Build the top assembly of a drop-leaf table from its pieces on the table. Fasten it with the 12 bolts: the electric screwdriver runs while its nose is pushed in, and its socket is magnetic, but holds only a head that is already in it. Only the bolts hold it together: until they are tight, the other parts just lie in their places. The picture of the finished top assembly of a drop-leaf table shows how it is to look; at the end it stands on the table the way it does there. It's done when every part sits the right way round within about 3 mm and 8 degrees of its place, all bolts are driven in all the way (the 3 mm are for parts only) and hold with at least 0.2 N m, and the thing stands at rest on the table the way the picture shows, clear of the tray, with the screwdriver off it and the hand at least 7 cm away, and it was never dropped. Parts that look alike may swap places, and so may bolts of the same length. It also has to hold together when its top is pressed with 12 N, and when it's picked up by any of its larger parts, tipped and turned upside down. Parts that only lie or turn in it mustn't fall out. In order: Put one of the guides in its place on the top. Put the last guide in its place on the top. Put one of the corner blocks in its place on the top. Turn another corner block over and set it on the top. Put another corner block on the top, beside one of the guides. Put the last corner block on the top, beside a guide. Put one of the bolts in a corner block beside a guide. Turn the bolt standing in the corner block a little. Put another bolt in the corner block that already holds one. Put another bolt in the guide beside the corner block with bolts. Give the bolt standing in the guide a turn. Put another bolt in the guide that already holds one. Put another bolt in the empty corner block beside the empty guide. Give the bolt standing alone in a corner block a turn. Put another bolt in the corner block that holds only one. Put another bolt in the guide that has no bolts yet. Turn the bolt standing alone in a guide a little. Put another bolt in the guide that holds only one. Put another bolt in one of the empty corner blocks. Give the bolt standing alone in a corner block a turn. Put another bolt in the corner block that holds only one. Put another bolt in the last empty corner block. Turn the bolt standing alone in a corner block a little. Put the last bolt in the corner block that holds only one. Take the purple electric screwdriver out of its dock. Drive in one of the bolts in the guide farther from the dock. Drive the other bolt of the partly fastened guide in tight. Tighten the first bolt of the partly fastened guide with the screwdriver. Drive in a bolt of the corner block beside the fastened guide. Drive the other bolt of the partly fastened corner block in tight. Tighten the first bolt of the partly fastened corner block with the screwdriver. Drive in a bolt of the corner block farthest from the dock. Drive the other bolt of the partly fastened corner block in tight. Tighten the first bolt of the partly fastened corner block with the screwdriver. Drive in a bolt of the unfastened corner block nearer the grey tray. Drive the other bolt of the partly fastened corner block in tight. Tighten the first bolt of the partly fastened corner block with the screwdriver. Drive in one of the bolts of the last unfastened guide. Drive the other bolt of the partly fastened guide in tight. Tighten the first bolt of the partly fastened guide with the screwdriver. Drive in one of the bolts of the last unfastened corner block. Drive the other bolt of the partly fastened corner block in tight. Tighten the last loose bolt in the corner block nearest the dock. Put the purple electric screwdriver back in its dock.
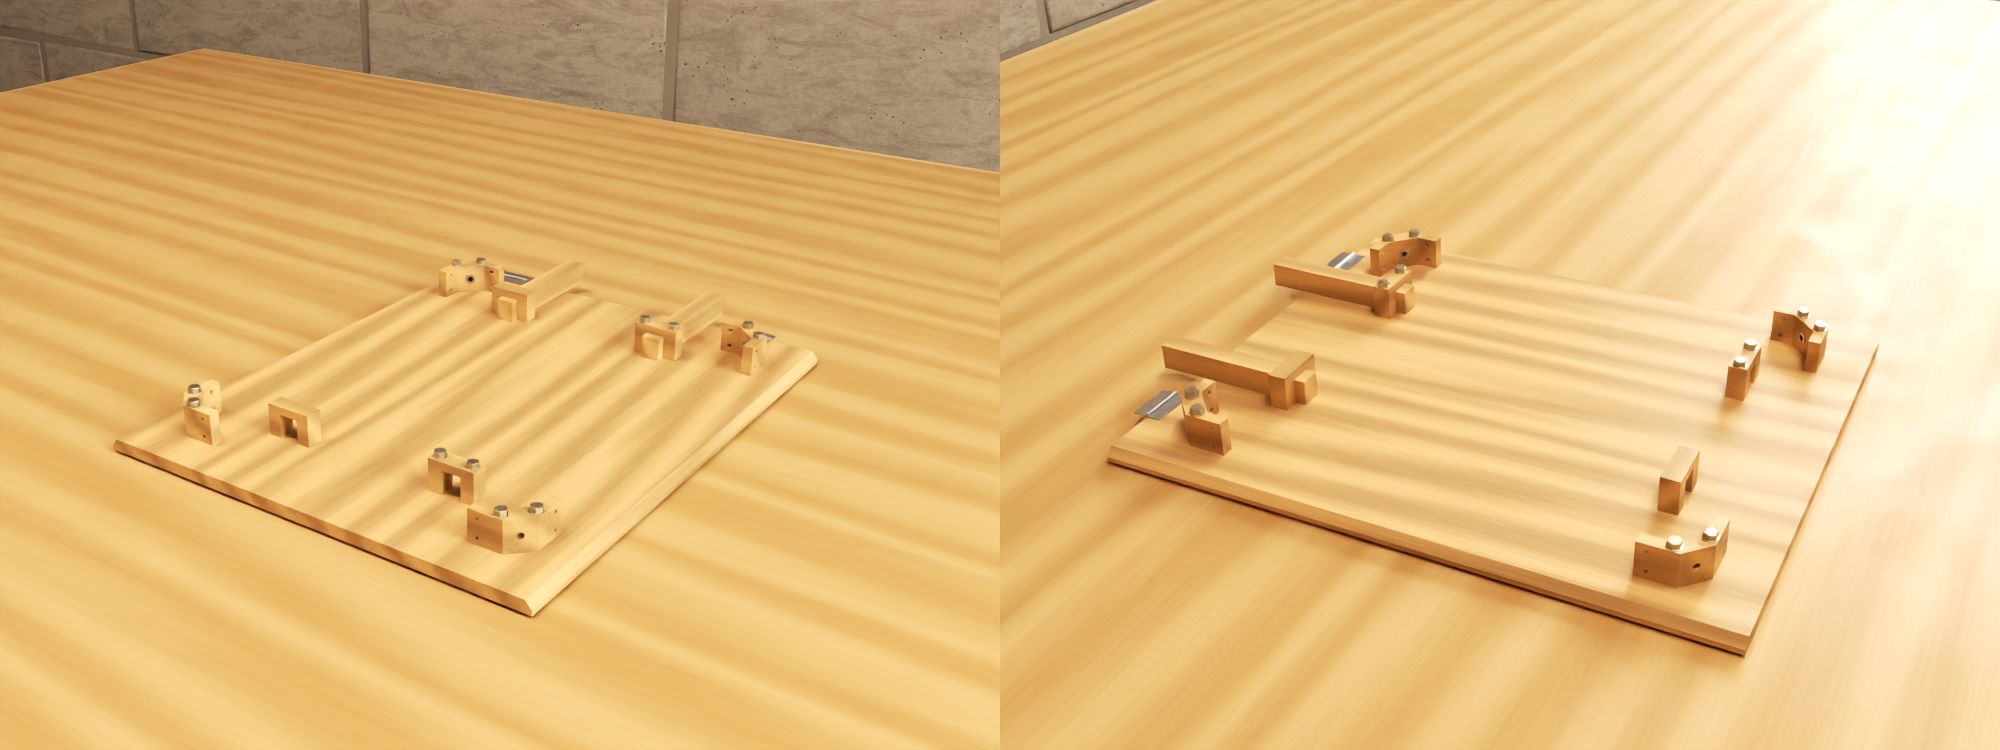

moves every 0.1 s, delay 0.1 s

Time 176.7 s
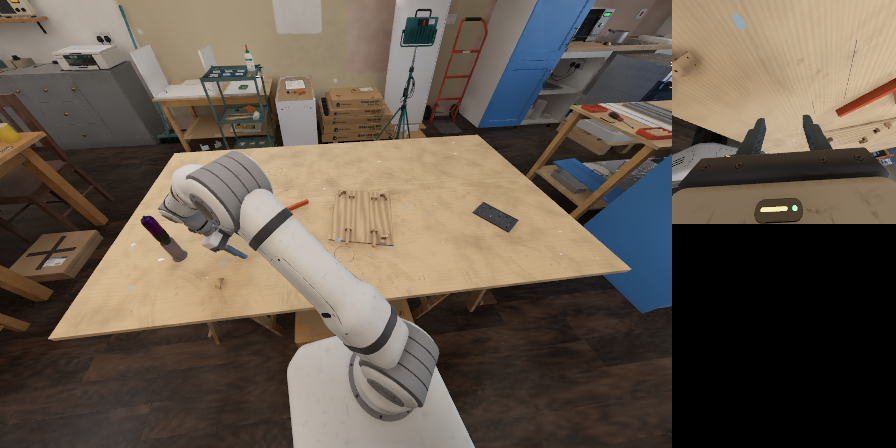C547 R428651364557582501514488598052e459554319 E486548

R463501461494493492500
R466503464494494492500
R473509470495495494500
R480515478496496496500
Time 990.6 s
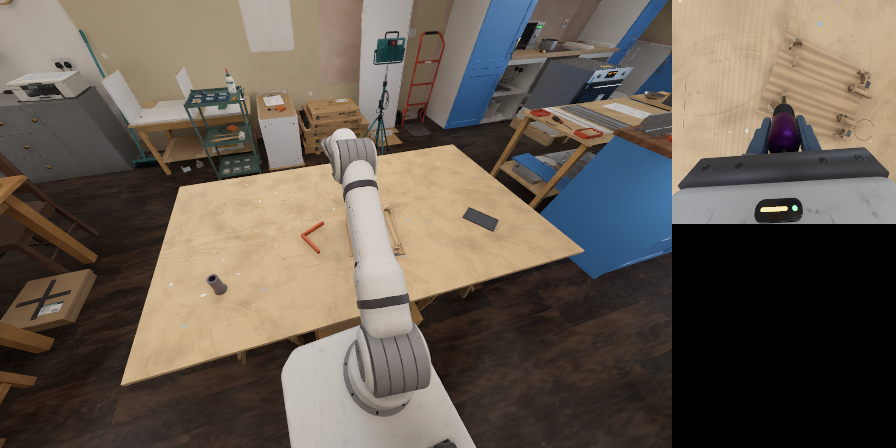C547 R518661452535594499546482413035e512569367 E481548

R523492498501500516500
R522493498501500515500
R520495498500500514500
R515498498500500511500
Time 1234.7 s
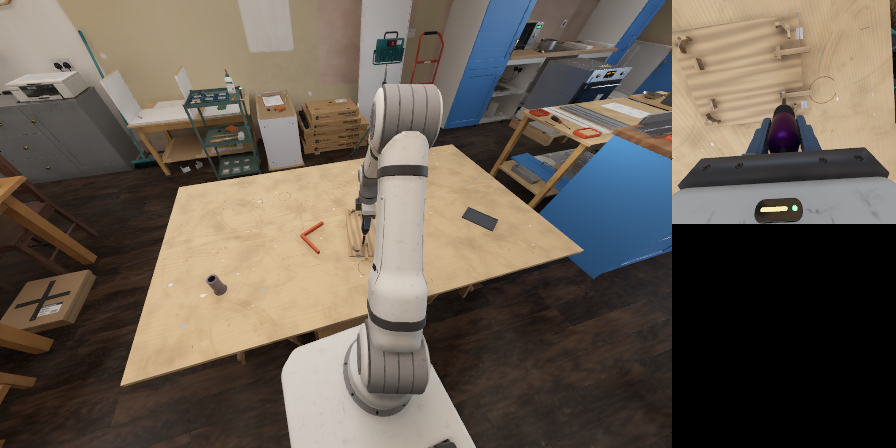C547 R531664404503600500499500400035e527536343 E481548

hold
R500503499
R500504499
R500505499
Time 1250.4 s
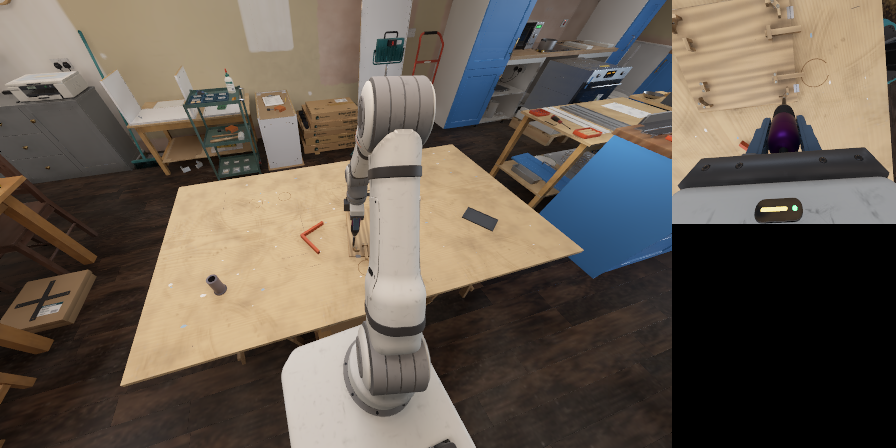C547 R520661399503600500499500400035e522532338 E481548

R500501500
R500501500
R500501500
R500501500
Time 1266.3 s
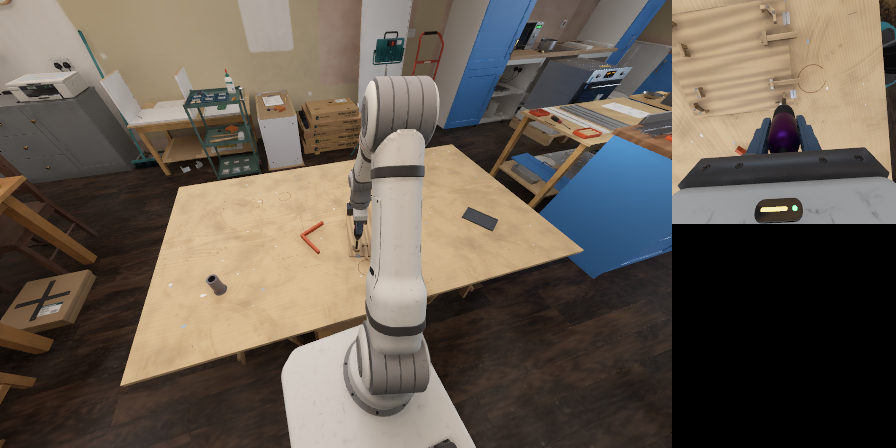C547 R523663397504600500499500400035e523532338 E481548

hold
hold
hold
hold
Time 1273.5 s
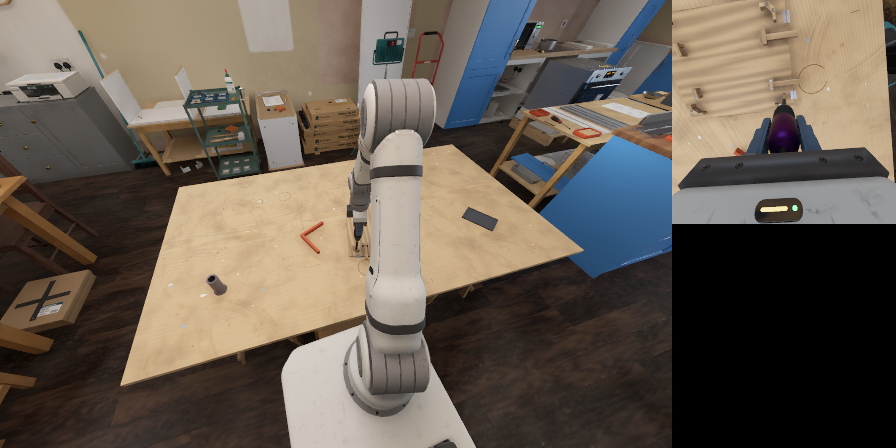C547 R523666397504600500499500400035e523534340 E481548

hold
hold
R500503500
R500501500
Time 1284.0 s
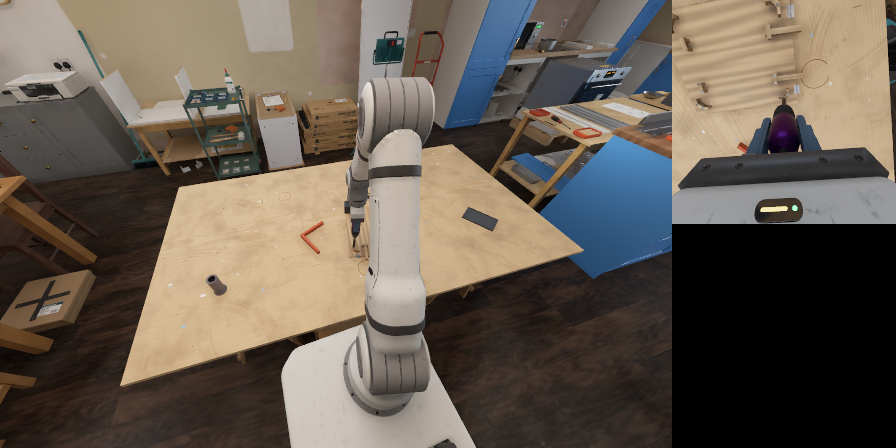C547 R521663399503600500499500400035e522533339 E481548

R500501500
R500502500
hold
R500503500
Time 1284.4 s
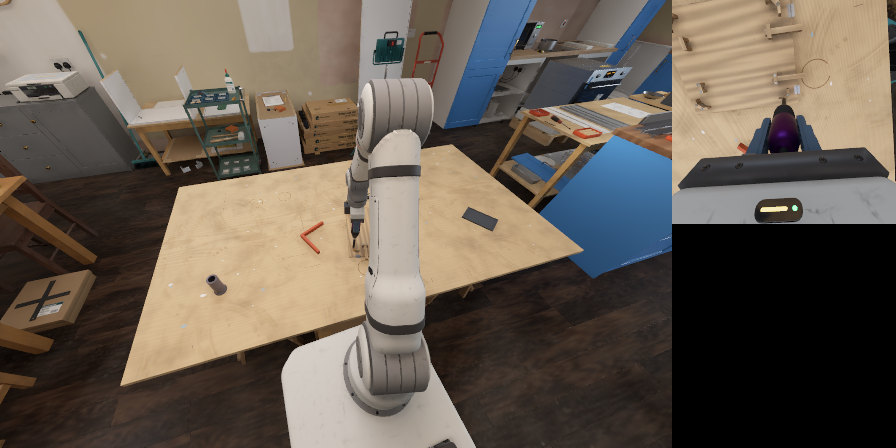C547 R521664399503600500499500400035e522534340 E481548

R500503499
hold
hold
R500503500
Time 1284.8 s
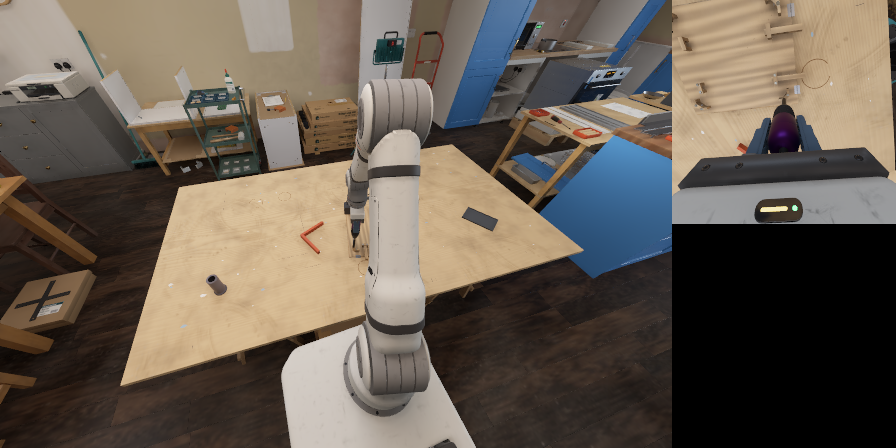C547 R521664399503600500499500400035e522534340 E481548

hold
hold
hold
hold
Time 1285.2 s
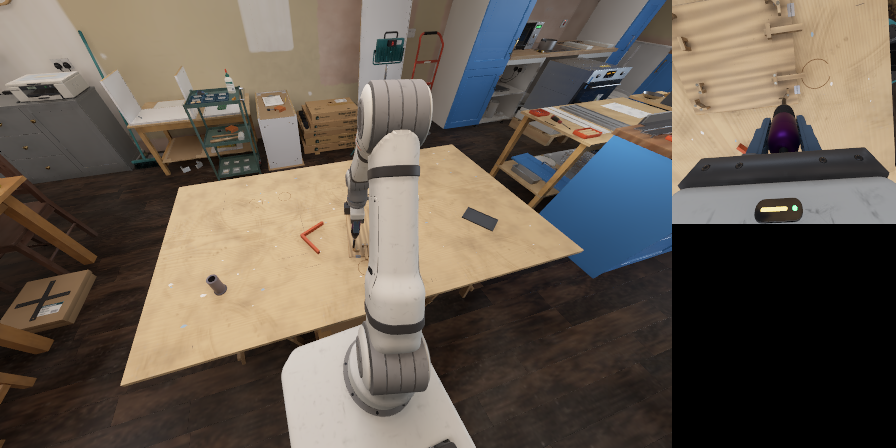C547 R521665399503600500499500400035e522534340 E481548

hold
hold
hold
hold
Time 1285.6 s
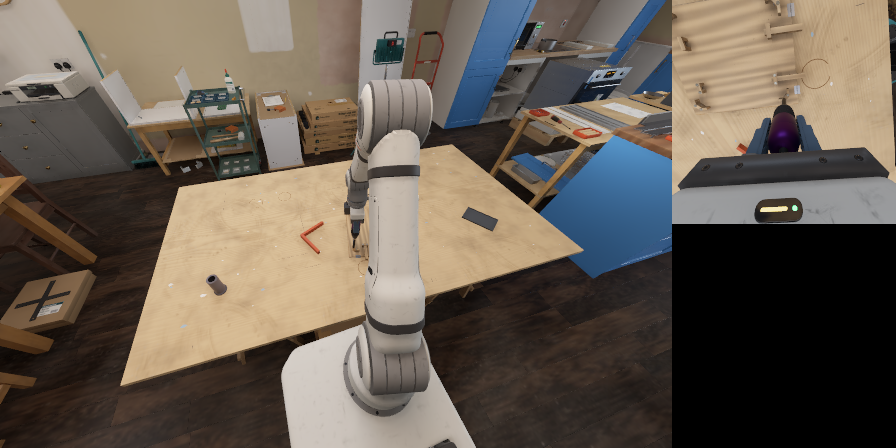C547 R521665399503600500499500400035e522534340 E481548

hold
hold
R500502500
R500503500
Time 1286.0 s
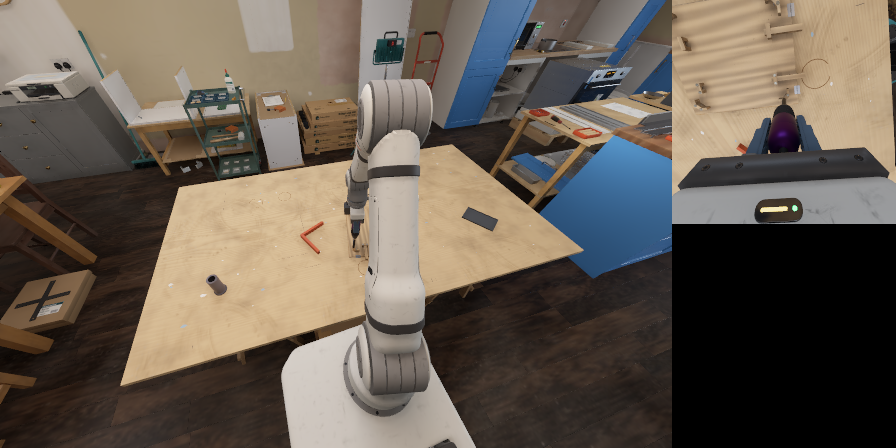C547 R521665399503600500499500400035e522534340 E481548

R500504500
R500505499
hold
hold
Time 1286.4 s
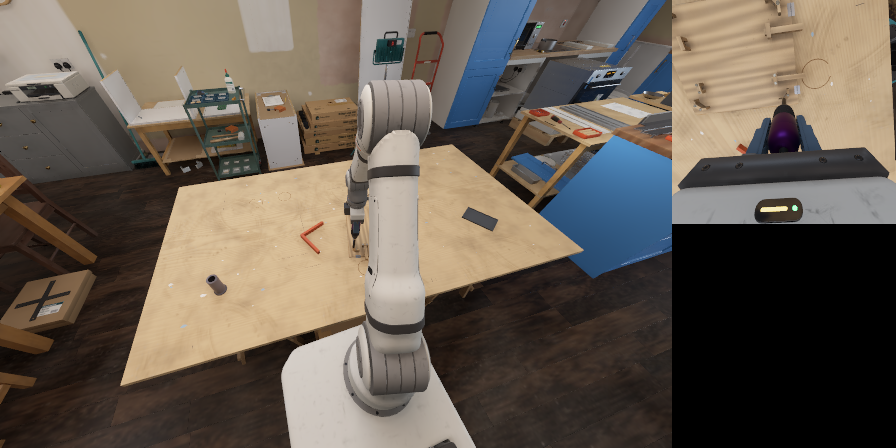C547 R521665399503600500499500400035e522534340 E481548

R500503500
hold
R500504500
hold
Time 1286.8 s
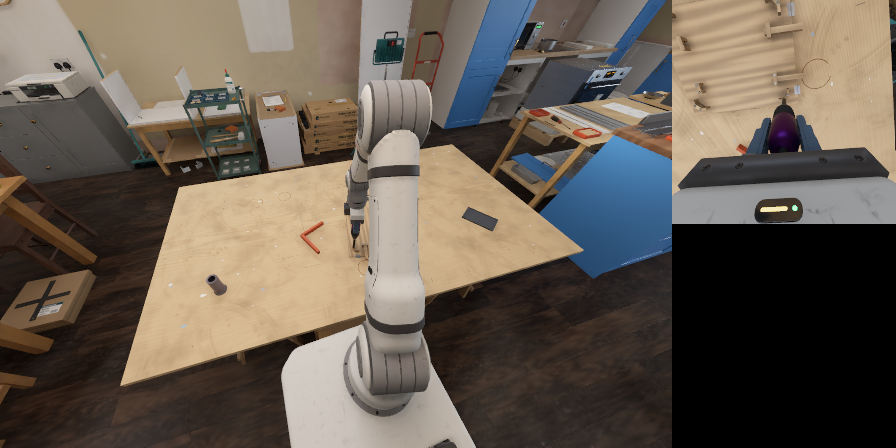C547 R521665399503600500499500400035e522534341 E481548

hold
hold
hold
hold
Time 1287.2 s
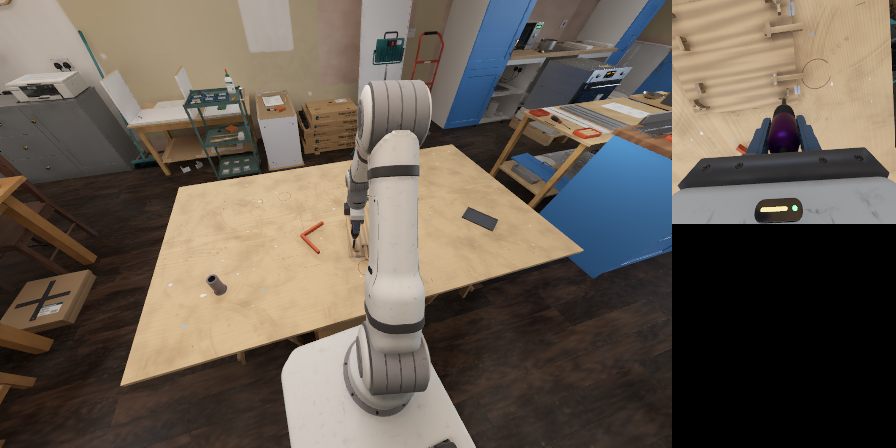C547 R521665399503600500499500400035e522534341 E481548

R500504500
hold
hold
hold
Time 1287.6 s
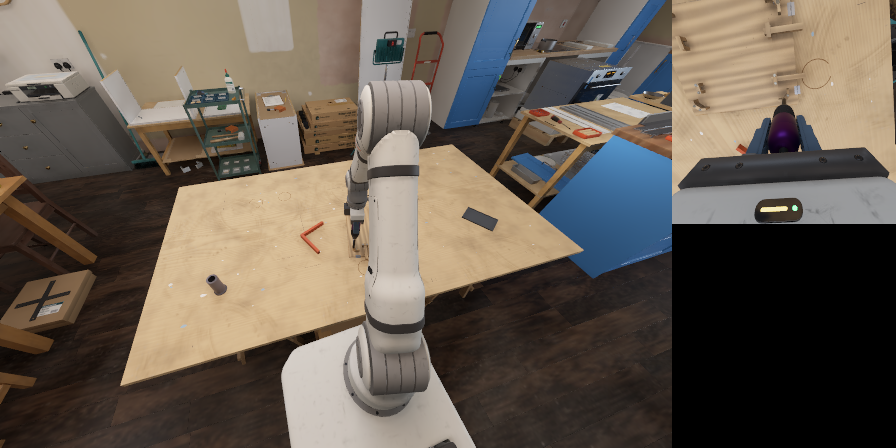C547 R521665399503600500499500400035e522534341 E481548

hold
hold
R500504499
hold
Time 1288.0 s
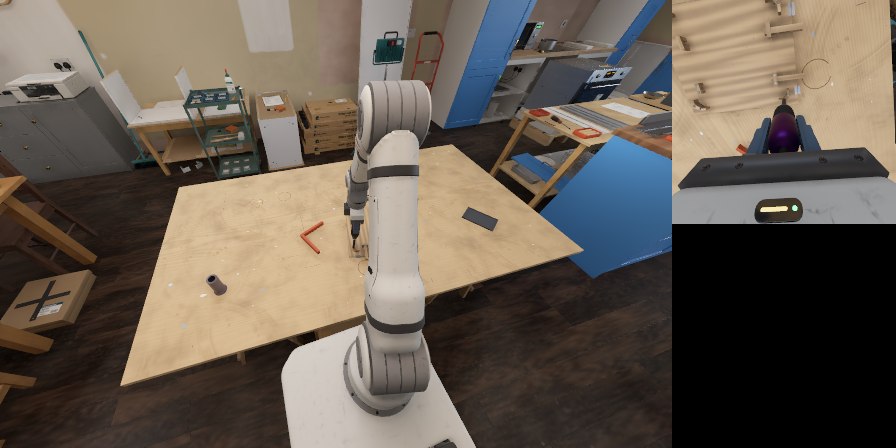C547 R521666399503600500499500400034e522534341 E481548

hold
hold
hold
R500504500
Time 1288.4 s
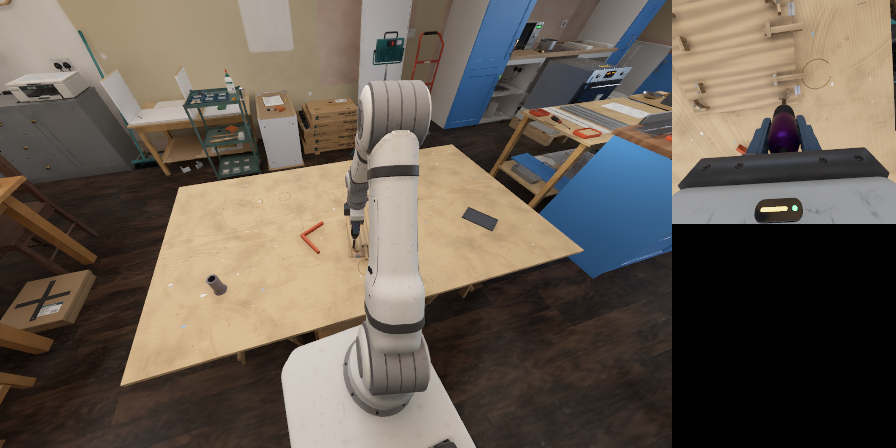C547 R521666399503600501499501400035e522534341 E481548

hold
hold
hold
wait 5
R500501500
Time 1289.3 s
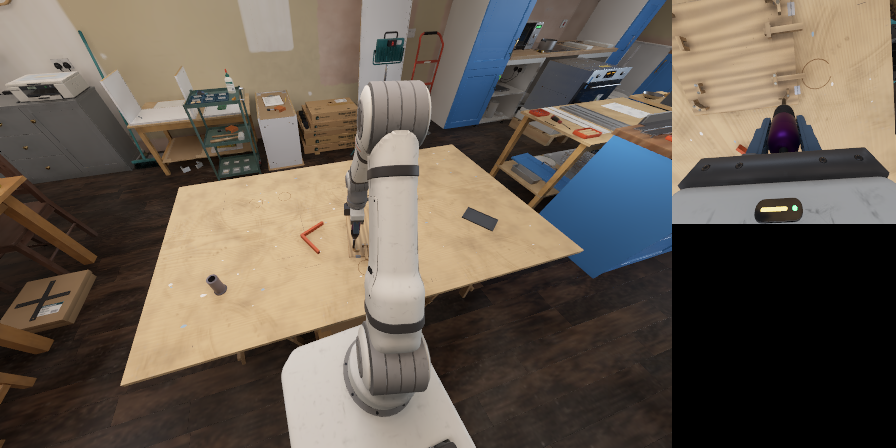C547 R521666399503600500499500400035e522535341 E481548

R500499499
R500499499
R500500499
R500500500
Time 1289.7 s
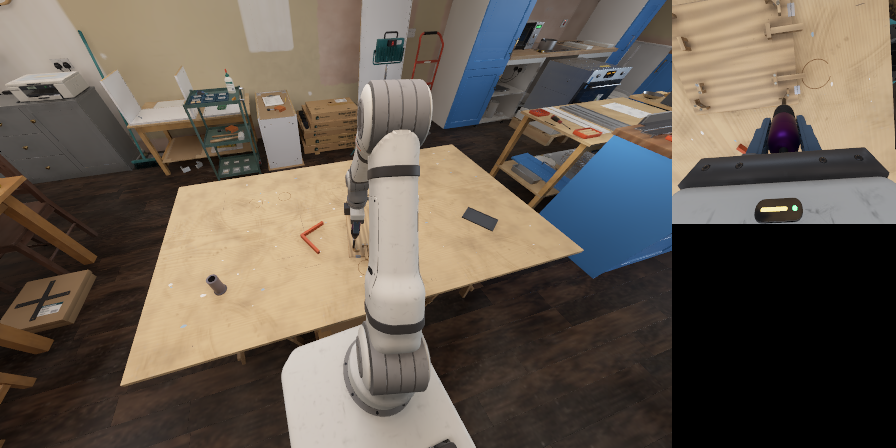C547 R521665399503600501499501400035e522534340 E481548

hold
hold
hold
hold
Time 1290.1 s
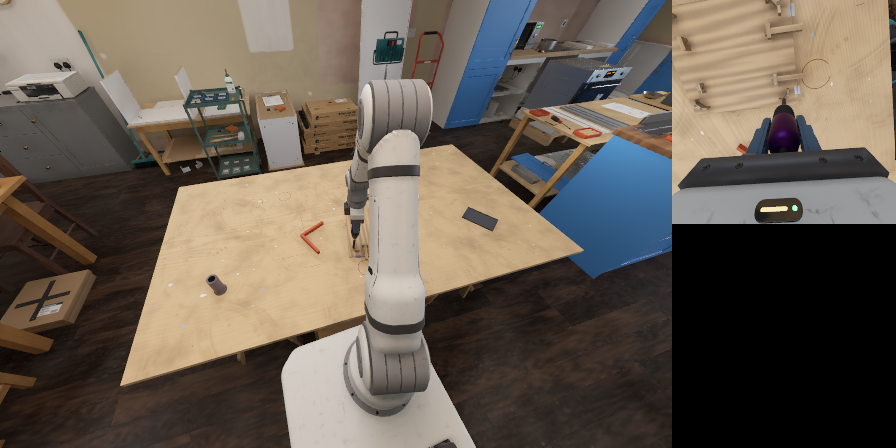C547 R521665399503600500499500400035e522534340 E481548

hold
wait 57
R498500500499500498500
R495499501498500496500
R492500502497500494500
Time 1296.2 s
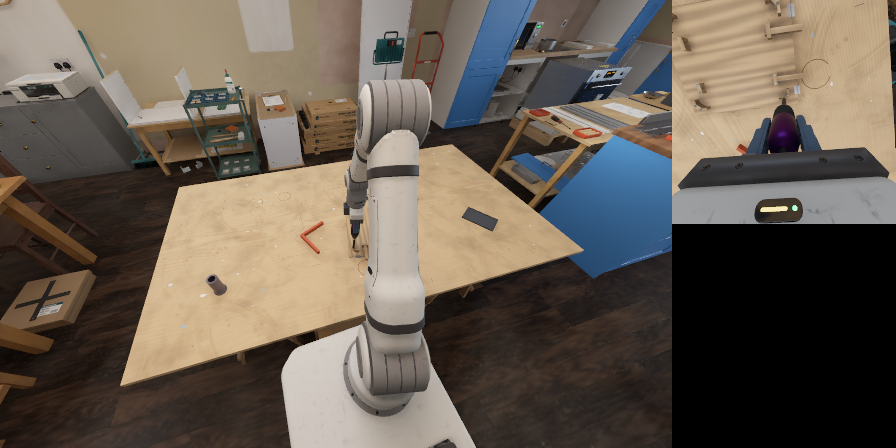C547 R520665399505600500499500400035e521534340 E481548

R491500503496500493500
R490501504496500493500
R489501505496500493500
R489501505496500493500
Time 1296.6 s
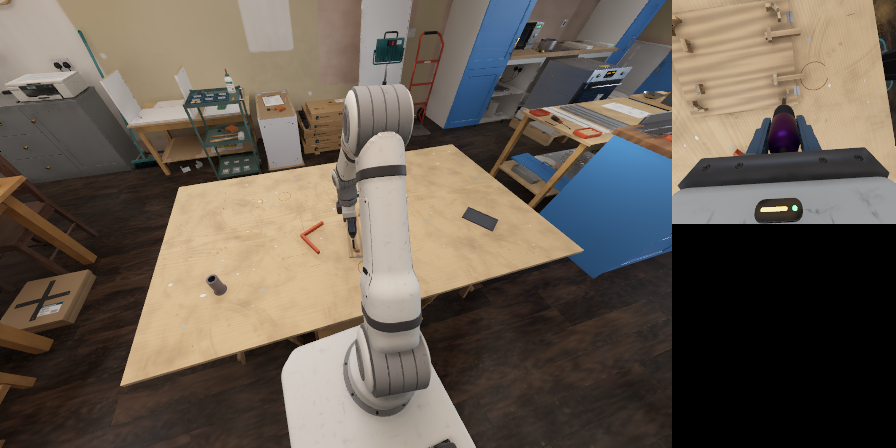C547 R517665400516599495499495400035e516536342 E481548

R488502505496500493500
R488502504496500492500
R488502504496500492500
R490502504497500493500
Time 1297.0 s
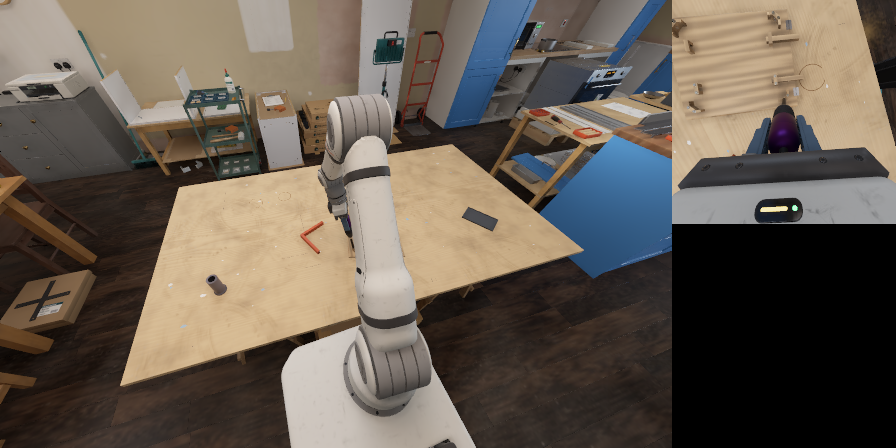C547 R513665402527596490498490401035e510541346 E481548

R491502503497500493500
R493501503498500495500
R496499502498500497500
R498497501499500499500
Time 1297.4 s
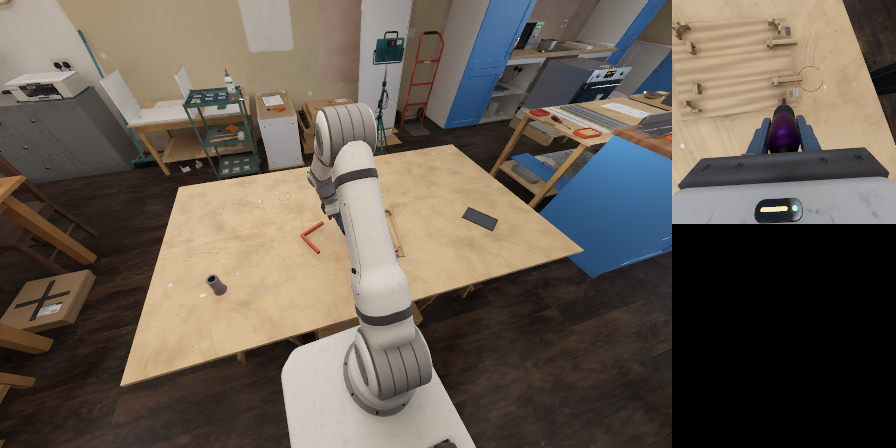C547 R509666404537592485496485401035e505546350 E481548

R499495500500500499500
R499492500500500499500
R499488500
R498482499
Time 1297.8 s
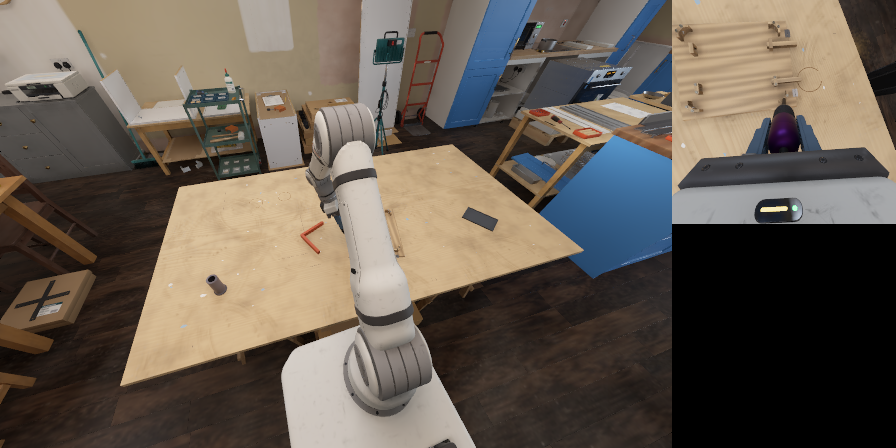C547 R508664404538591484496485401035e504546350 E481548

R494478497499497501500
R481480491498492503500
R467486485496487505500
R458490482495483506500
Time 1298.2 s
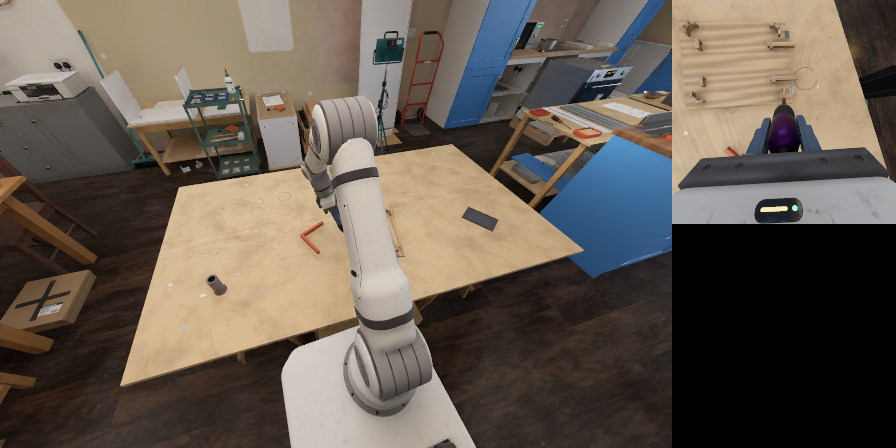C547 R503657402536592485504483402035e503542345 E481548

R456492481495482507500
R456492481495482507500
R456492481496482507500
R455492481496481507500
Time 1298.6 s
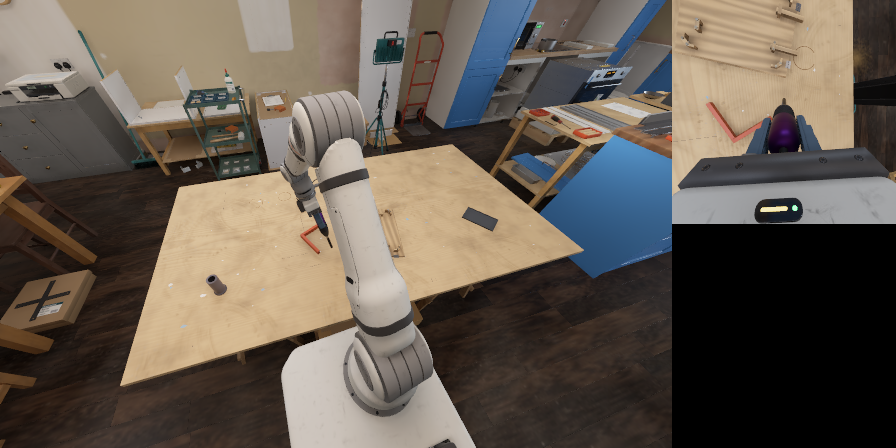C547 R485654394531594488530478407035e497538339 E481548

R455492480496481507500
R455493480496482506500
R456493480497482506500
R456493481497481506500
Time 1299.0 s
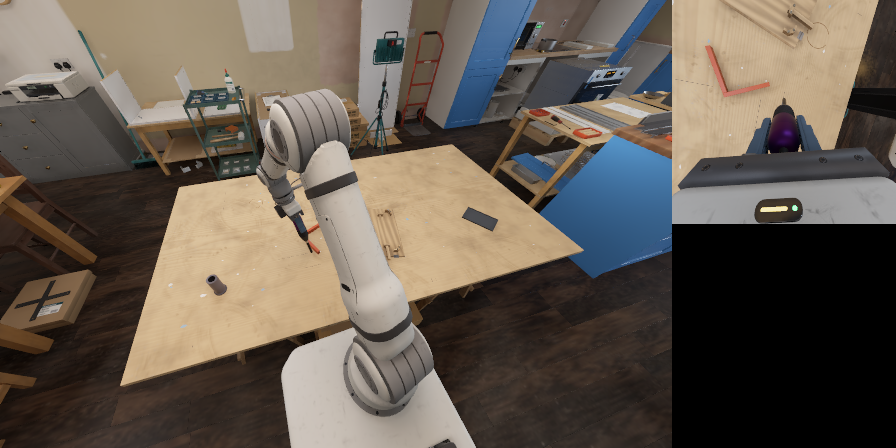C547 R467652386526596490555477420035e491536332 E481548

R457493481497481506500
R456493481498481506500
R455493481498481506500
R455492481498481506500
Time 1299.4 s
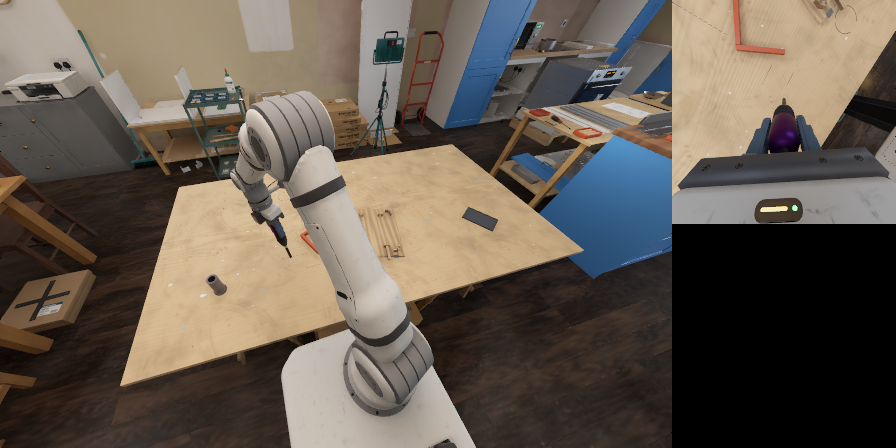C547 R451650380521598493574480436035e485535327 E481548

R455493481499481506500
R456493481499481506500
R455492480499481505500
R455492481499481505500
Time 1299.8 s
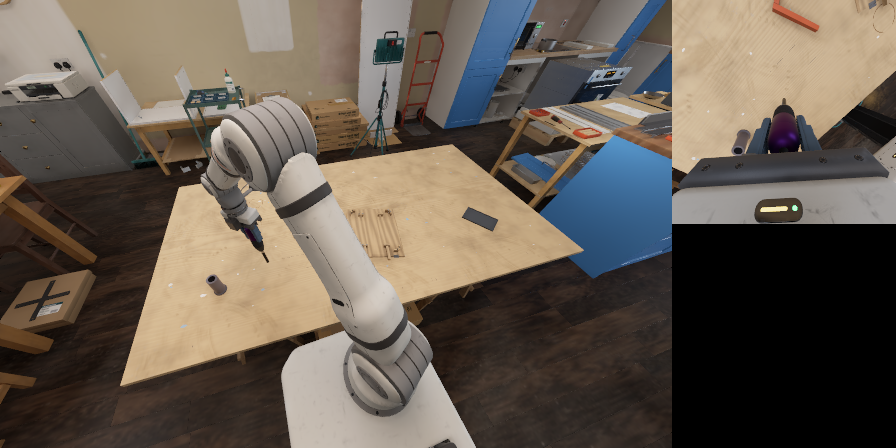C547 R430647371513599496592486462035e479535322 E481548

R455492481500480505500
R456492481501480505500
R456492481501481505500
R456493481501481505500
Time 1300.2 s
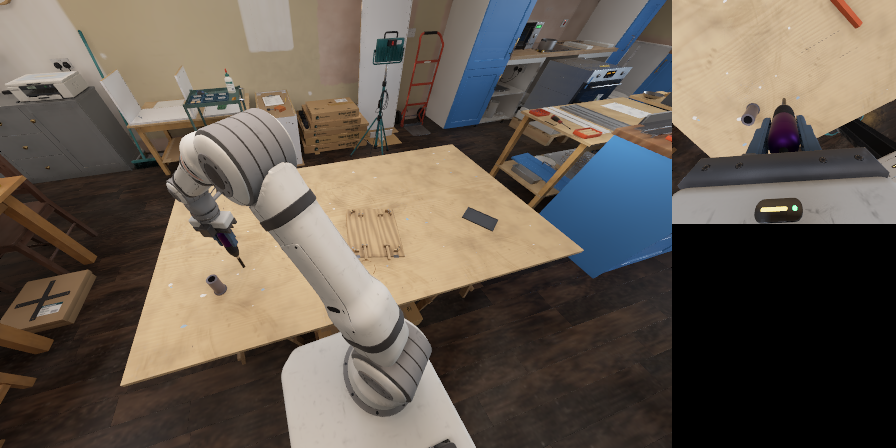C547 R412644363508600500599492489035e473537317 E481548

R456493482501481505500
R458493482501481504500
R462495484501483503500
R472500488501488503500
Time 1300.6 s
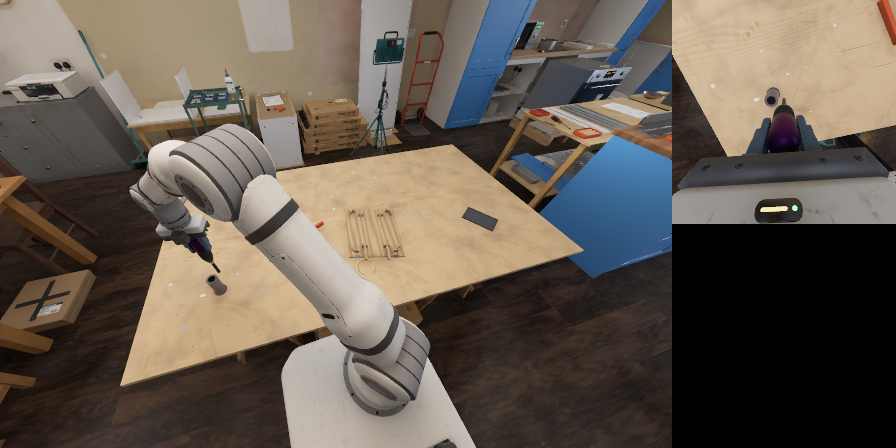C547 R396642357502600502599498513035e466540313 E481548

R484504492501493502500
R494503496
hold
R500499500
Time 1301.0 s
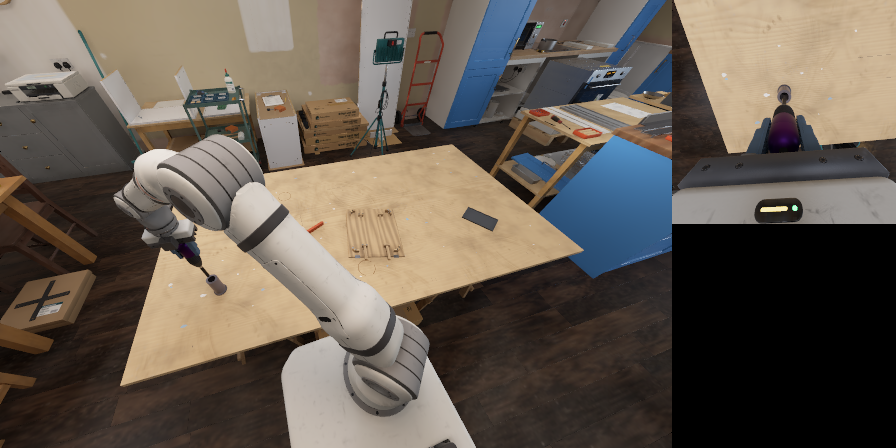C547 R388643353499600503597500525035e462543311 E481548

hold
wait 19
R500500500
R500508500
R500518501
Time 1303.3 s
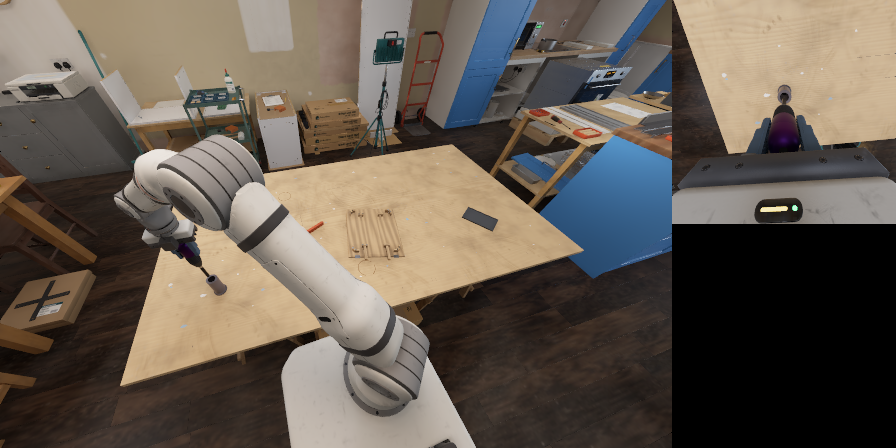C547 R388643353499600503597500525035e462543311 E481548

R501528501500499500500
R501532500
R501533499
R501531499
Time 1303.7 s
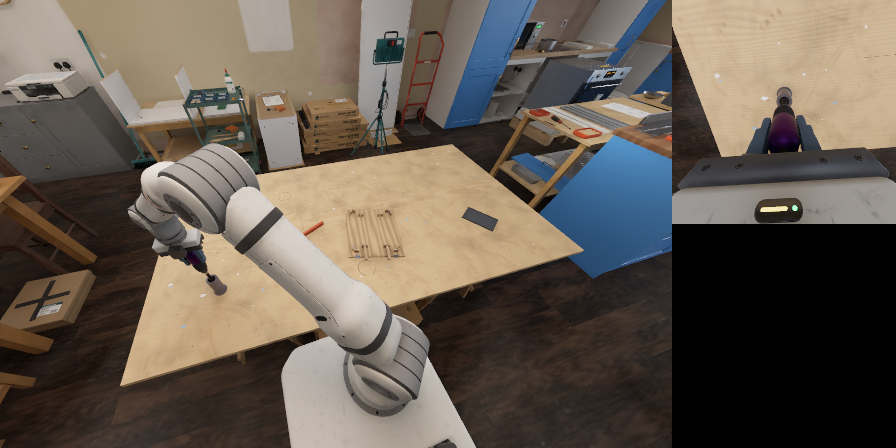C547 R388655353499600503597500525035e459547313 E481548

R501524500
R501515500
R500509500
R500507499
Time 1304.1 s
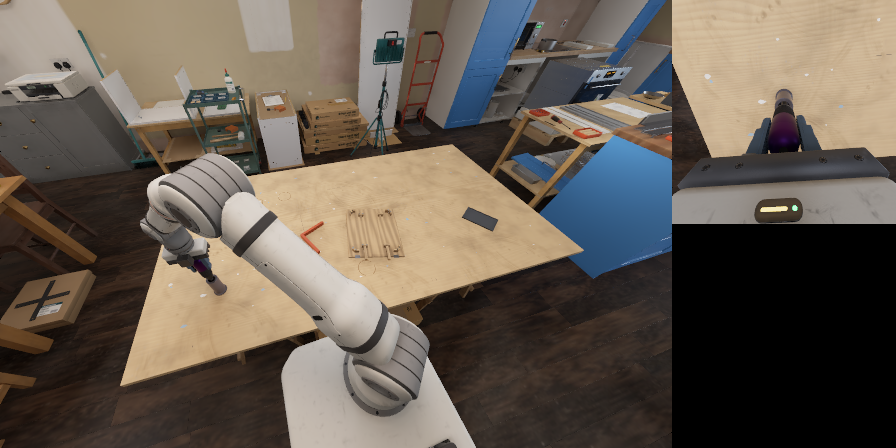C547 R388664353499600503597500525035e456551315 E481548

R500506500
R501506500
R500506500
R500506499
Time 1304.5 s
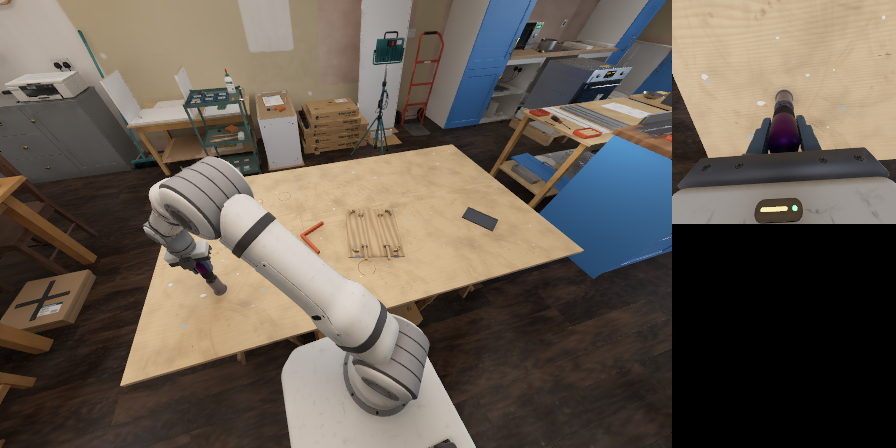C547 R388667353499600503597500525035e454553316 E481548

R500503500
hold
hold
hold
hold
